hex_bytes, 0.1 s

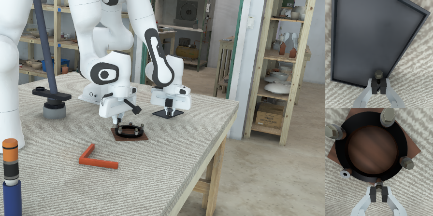R -145 474 1339, 1 100 0, -52 0 -85, 9. L 82 507 1599, 0 100 0, 97 0 -26, 5. Camera 528, 3 29 96, 100 -9 0

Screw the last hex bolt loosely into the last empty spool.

800800800800800800EB5800800800800800800ED7
